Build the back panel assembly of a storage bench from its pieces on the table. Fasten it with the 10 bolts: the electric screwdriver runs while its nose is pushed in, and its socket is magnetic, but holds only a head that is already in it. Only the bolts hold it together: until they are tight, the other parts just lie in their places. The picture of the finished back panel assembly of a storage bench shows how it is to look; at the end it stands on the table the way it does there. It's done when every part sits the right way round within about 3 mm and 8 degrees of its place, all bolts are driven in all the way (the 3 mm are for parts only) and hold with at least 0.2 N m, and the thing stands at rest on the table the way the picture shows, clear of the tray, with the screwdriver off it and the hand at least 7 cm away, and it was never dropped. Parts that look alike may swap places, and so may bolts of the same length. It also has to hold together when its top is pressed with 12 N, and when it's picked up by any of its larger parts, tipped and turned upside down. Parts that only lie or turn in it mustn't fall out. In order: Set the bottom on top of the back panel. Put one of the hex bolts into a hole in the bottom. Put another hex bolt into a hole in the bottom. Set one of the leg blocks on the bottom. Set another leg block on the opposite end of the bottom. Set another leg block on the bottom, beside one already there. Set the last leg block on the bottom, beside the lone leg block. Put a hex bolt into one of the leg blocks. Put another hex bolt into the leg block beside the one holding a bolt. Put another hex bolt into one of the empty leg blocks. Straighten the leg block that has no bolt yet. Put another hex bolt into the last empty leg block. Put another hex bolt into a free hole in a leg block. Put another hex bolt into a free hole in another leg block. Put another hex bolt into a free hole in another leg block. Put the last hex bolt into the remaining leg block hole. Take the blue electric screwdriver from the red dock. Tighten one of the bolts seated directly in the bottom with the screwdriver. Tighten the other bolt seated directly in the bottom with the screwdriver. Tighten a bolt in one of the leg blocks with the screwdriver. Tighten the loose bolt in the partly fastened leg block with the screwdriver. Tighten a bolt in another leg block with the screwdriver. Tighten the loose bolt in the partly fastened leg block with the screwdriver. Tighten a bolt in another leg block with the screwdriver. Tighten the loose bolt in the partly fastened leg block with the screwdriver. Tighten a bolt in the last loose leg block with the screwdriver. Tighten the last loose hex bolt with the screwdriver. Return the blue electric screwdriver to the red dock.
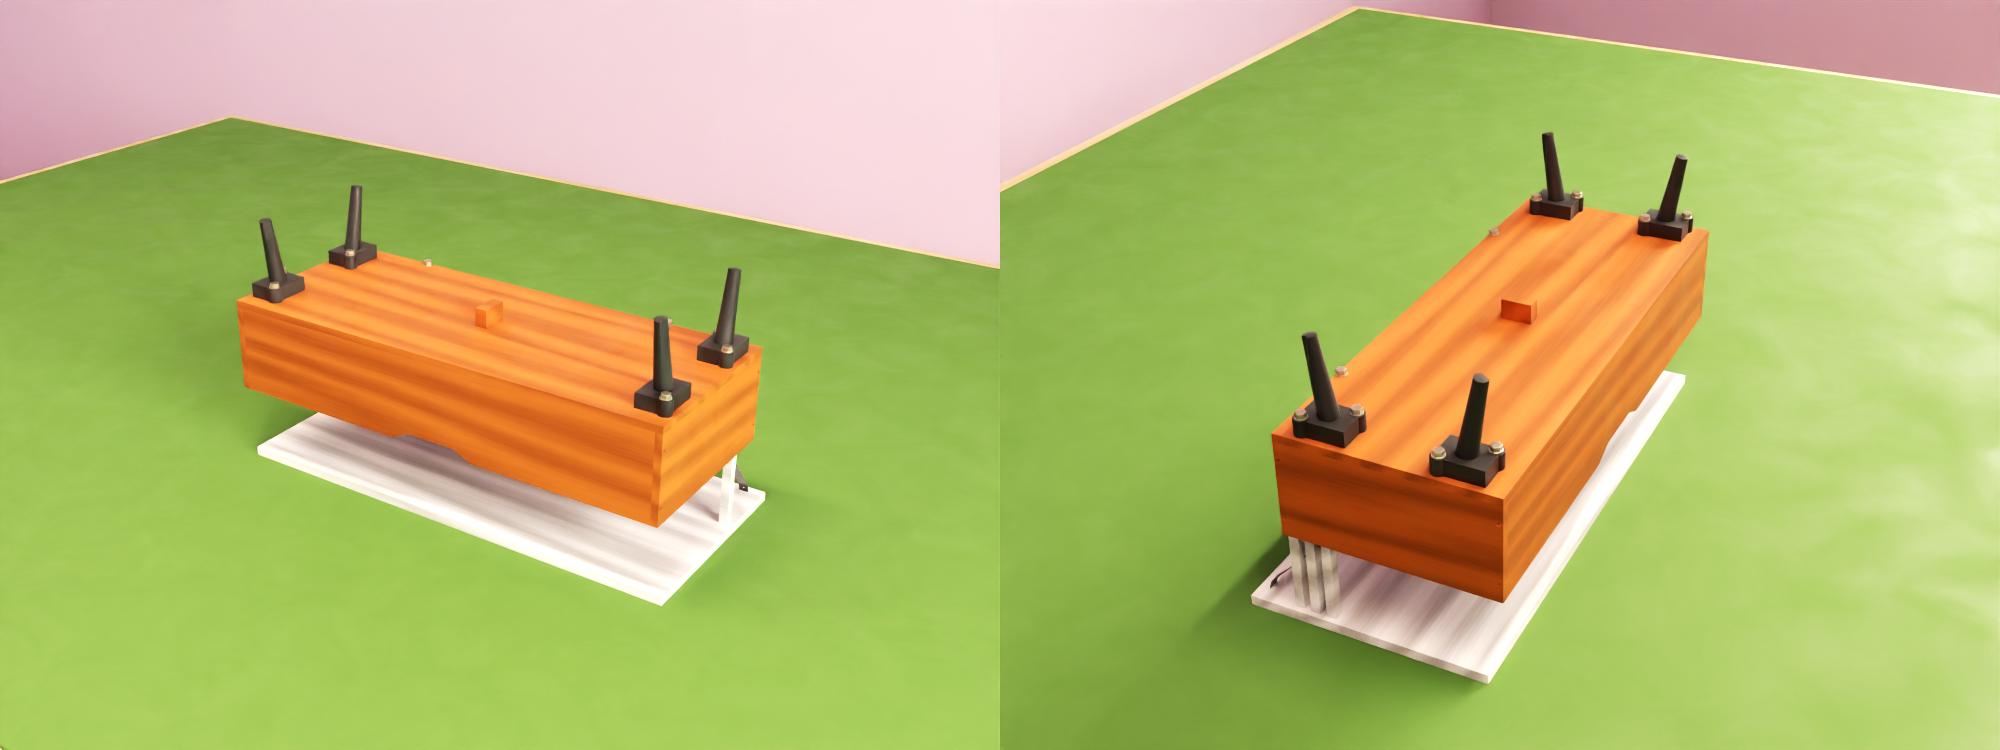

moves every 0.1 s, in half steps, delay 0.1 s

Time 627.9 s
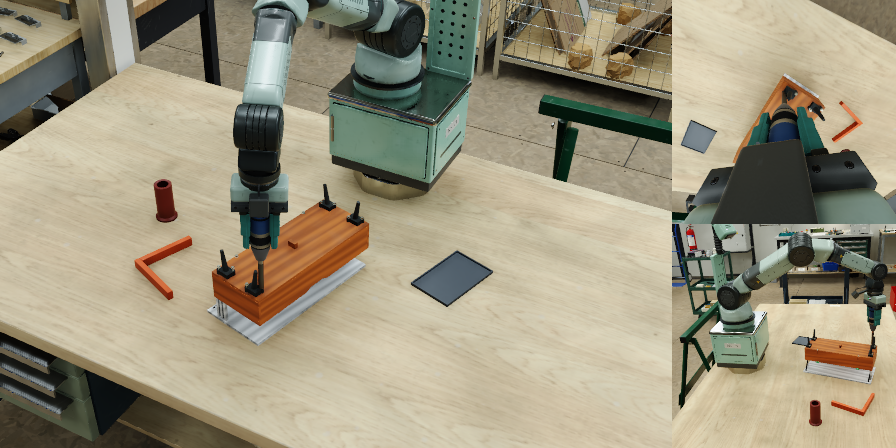C537 R468751569497600498400496496037e482665646

hold
hold
hold
hold
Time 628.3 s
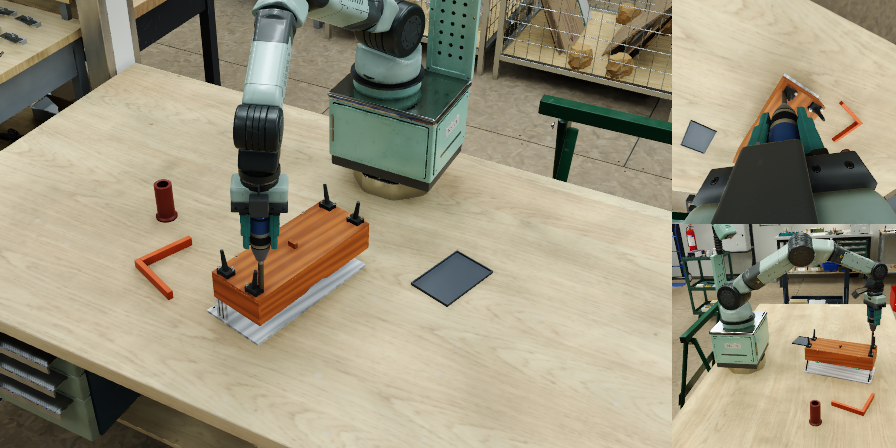C537 R468751569496600498400496496037e482666646

hold
hold
hold
hold
